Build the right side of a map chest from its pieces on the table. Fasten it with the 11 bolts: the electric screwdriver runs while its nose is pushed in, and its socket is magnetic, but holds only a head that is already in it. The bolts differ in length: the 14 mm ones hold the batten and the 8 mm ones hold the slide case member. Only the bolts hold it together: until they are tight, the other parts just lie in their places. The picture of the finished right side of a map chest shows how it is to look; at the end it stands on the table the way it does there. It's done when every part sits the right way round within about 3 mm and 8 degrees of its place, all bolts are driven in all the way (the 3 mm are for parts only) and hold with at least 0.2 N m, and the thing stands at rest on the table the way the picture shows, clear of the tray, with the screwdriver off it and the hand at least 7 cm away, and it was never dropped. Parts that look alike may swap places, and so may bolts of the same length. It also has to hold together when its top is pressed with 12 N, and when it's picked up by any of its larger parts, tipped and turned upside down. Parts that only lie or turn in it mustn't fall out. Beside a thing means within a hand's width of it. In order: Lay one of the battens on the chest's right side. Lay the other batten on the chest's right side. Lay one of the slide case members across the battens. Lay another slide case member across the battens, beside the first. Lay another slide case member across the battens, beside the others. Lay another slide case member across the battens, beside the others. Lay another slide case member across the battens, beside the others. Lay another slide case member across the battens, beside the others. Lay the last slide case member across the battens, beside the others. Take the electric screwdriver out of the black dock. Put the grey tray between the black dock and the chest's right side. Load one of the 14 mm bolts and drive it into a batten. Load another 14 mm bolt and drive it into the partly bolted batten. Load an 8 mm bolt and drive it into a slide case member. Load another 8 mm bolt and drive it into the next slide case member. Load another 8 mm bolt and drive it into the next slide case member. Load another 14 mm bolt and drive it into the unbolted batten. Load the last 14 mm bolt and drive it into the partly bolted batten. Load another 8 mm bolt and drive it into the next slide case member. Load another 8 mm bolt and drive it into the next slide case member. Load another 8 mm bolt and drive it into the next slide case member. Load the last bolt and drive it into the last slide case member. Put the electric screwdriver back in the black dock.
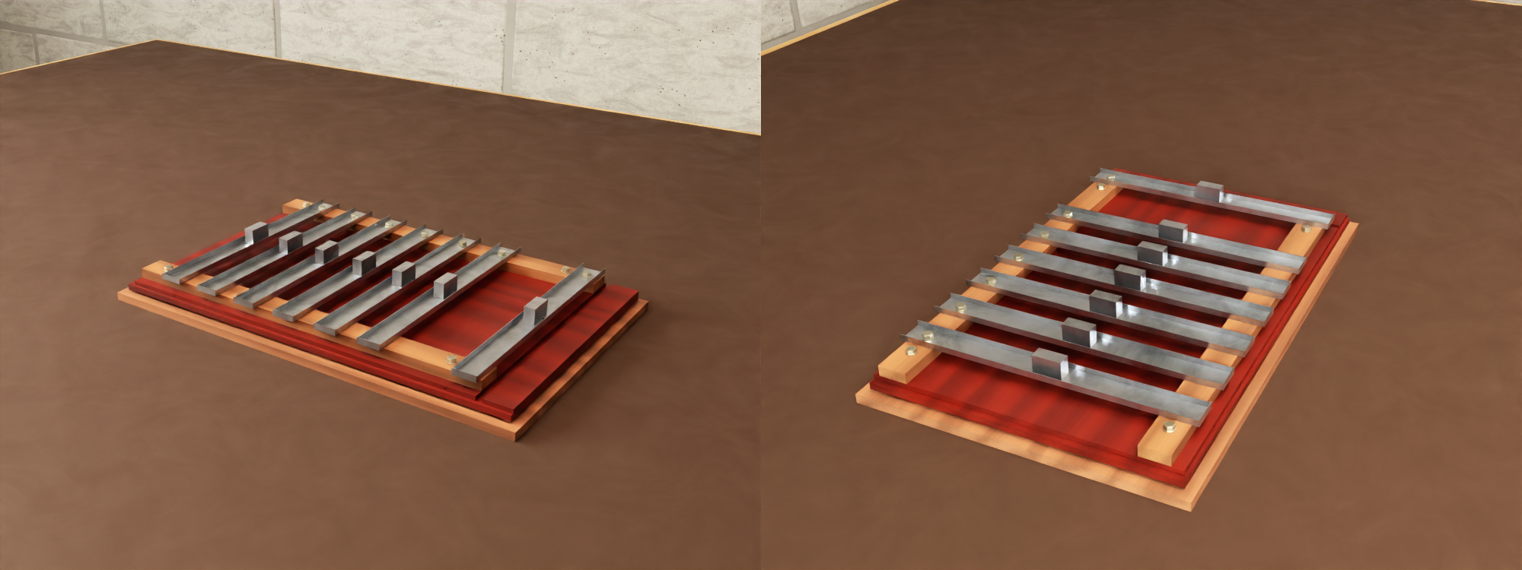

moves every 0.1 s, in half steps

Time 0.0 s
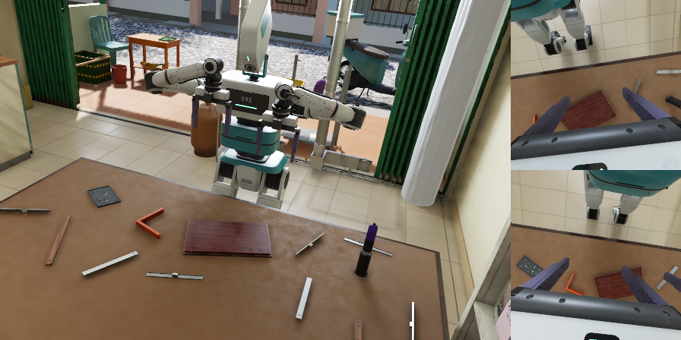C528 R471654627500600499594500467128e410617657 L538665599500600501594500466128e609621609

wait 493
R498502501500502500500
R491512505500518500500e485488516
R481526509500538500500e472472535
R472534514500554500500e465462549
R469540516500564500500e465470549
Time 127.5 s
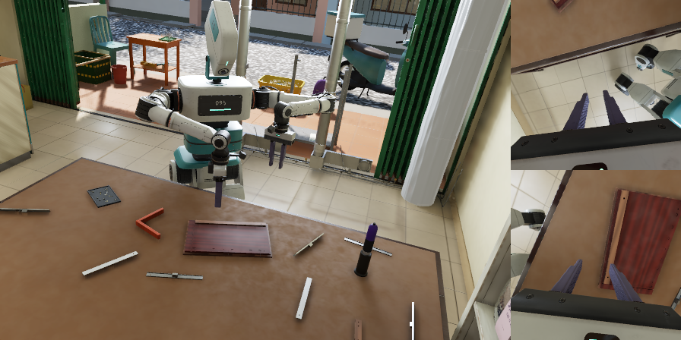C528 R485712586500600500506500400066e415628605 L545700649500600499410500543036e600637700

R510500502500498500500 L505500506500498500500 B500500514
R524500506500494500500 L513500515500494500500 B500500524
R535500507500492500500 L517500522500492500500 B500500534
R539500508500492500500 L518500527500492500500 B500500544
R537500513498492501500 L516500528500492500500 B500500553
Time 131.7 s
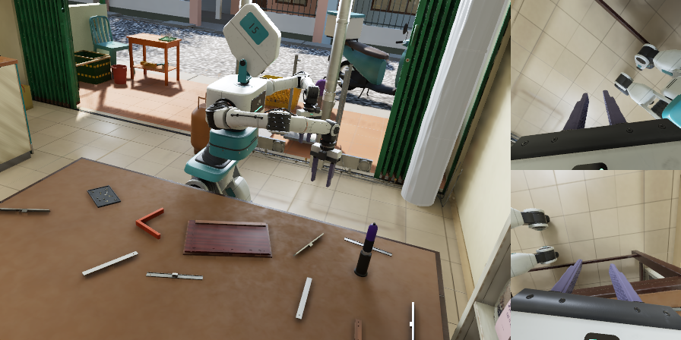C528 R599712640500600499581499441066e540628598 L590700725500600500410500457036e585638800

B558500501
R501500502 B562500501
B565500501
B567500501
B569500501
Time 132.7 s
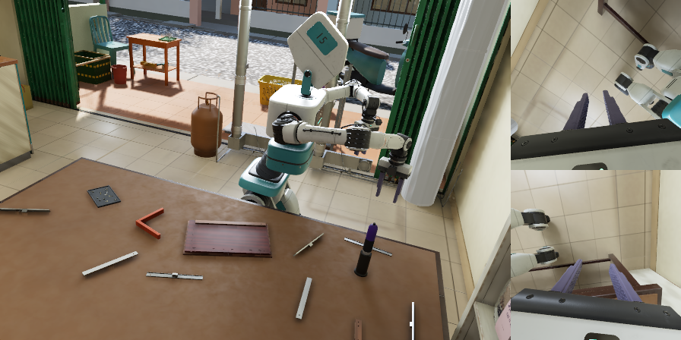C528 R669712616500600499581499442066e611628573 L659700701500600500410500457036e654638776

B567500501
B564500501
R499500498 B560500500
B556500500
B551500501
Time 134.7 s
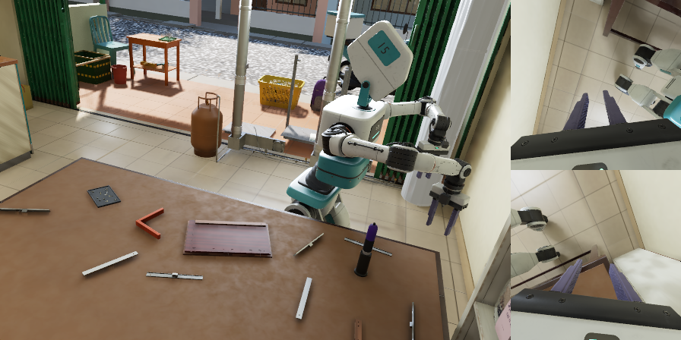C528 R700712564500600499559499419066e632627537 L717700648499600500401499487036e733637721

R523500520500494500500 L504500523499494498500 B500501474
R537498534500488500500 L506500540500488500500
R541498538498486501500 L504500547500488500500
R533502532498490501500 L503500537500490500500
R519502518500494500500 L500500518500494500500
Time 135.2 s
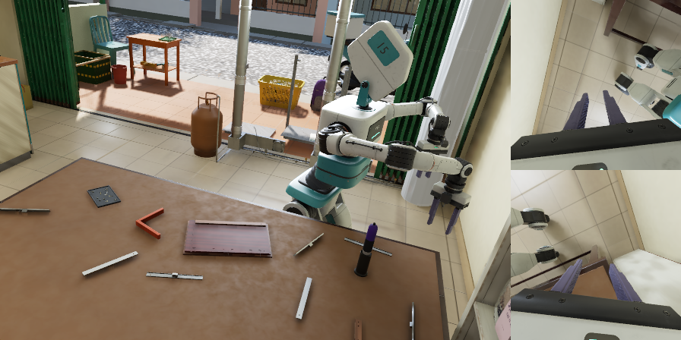C528 R704712568500600499562499422066e636628542 L718700653500600500401500483036e733638726

L500500506
hold
hold
R501500502 L501500502
hold
hold
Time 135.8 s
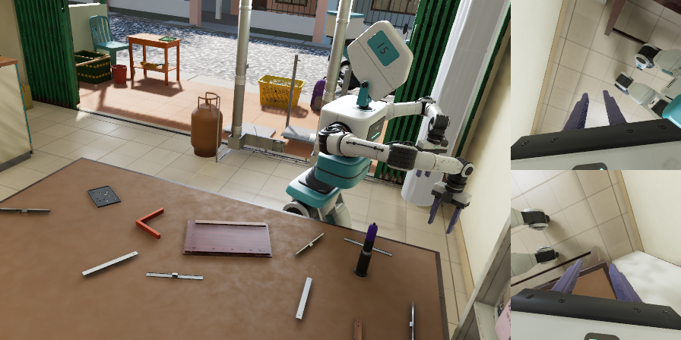C528 R705712569500600499563499422066e637628543 L718700654500600500402500483036e733638727

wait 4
R497500497500502500500
R478500474497514500500
R454498447493530501500
R437500428490540501500
R432502419489546502500
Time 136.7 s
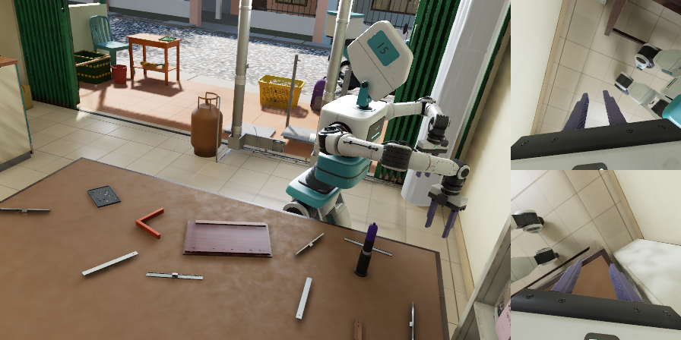C528 R696712559499600494547495412066e628626538 L718700654500600500402500483036e733638727

R431500417487548501500
R426500418487548498500e431486472
R425498417487548498500
R425498414487548498500
R427500415486548496500
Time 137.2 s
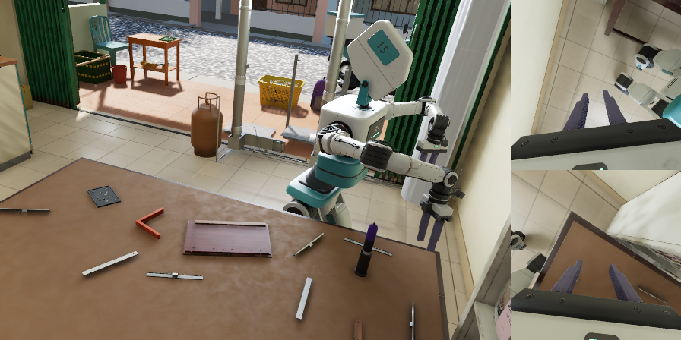C528 R676712536496599484502484401066e608624530 L718700654500600500402500483036e733638727

R428498420485548495500
R428500420486548493500
R428500417486546493500e426522490
R424500415485546492500
R425496417484546490500
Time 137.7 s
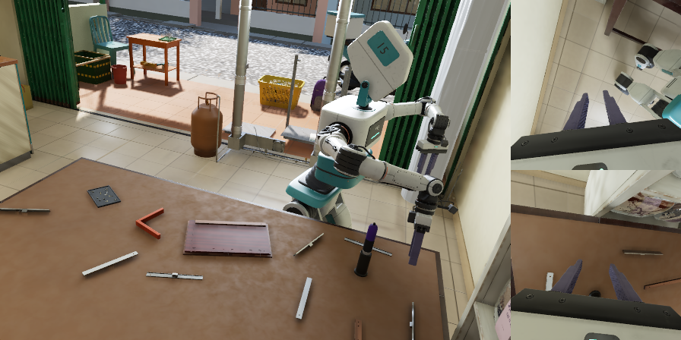C528 R656712513494596473457473414066e587629527 L718700654500600500402500483036e733638727

R428494417485546489500
R428496417485546489500e435530504
R425498414484546488500
R424498412484546488500
R425498414483544486500
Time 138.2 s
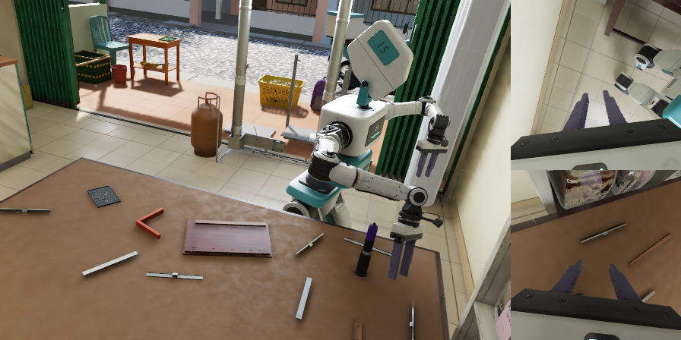C528 R636711489491593463422471445066e569636529 L718700654500600500402500483036e733638727

R424498418481544485500
R424498418483544483500
R427500415483544483500
R429500416481542482500
R432496419482542479500
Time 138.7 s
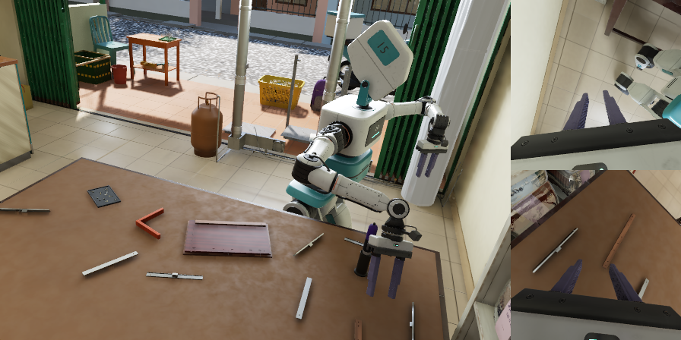C528 R615711466488587453403480487066e557641533 L718700654500600500402500483036e733638727

R431496420482542479500
R431498420483538480500
R440498431484532482500
R456496446487526485500
R477498470492514491500
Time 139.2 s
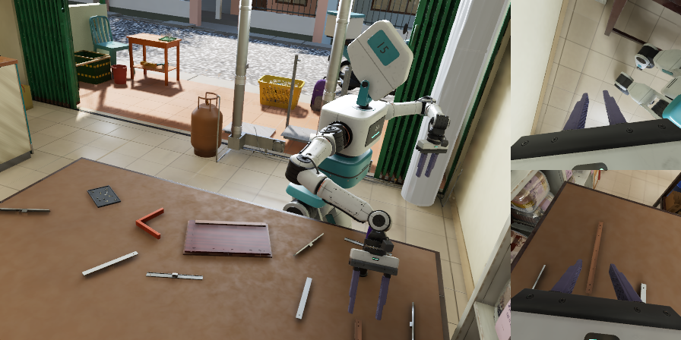C528 R598710447487582445402499522066e553643535 L718700654500600500402500483036e733638727

R494500490
R499500498498500501500
hold
hold
hold
hold
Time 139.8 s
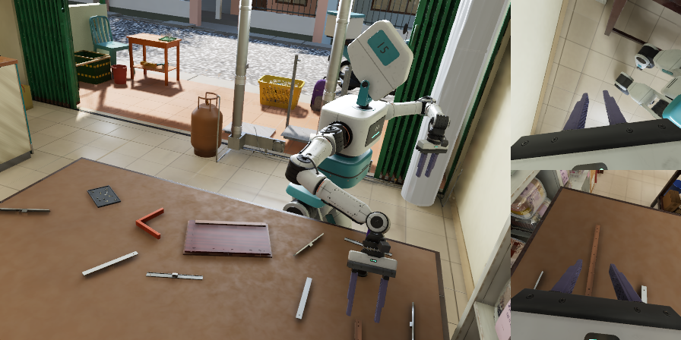C528 R597710445486582444403500524066e553643535 L718700654500600500402500483036e733638727

hold
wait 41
R500502497500500500492
R498512486
R496522474
R497530466500500500492
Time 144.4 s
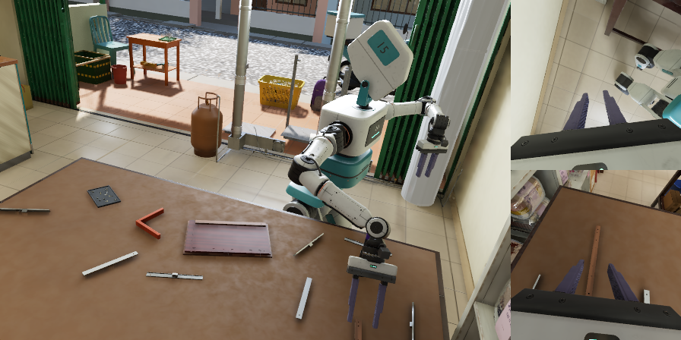C528 R597713441486582444403500524050e555643534 L718700654500600500402500483036e733638727

R496534461
R493536458500500500492
R493536458
R493534458500500500492
R493532458
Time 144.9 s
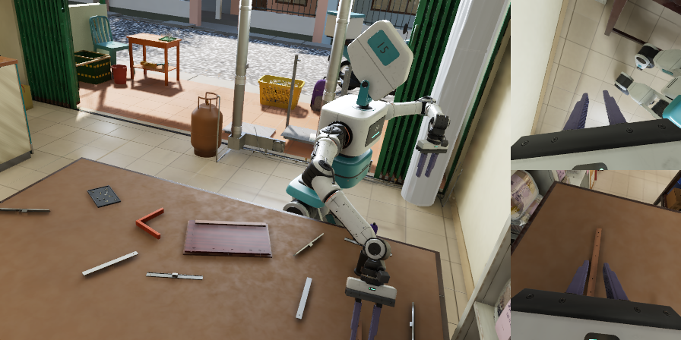C528 R595723430486582445403499524034e567644529 L718700654500600500402500483036e733638727

R495532464497500500495
R498534473
R500534484
R500528494
R500516500
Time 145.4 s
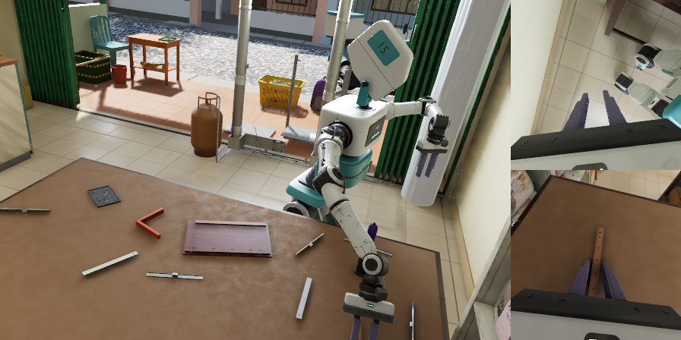C528 R594732425486582444403500524029e576648527 L718700654500600500402500483036e733638727

hold
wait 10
R500500500500500500492
hold
hold
hold
